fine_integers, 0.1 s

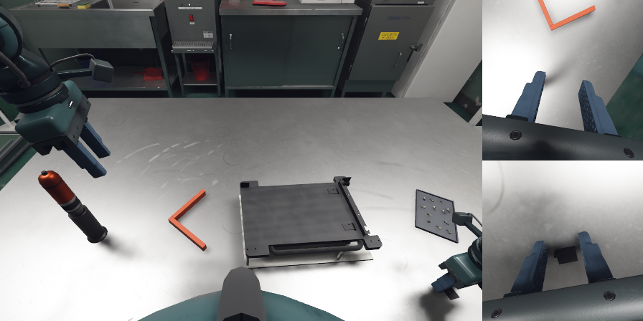R 292 -459 773, 0 -1 -100, 21 -98 0, 37. L 401 247 1048, 5 -16 -99, -96 -26 0, 40. Base. Head 0 44. Camera 112 0 1327, 72 0 -69, 0 -100 0
29167,-45884,77339,31185,3366,-17,3741,40063,24681,104847,24104,-18383,2095,3977,0,0,0,11,7668

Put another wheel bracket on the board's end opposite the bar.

29225,-45903,77267,31168,3356,22,3591,40064,24684,104840,24101,-18381,2089,3977,-5,-14,-1,13,7663
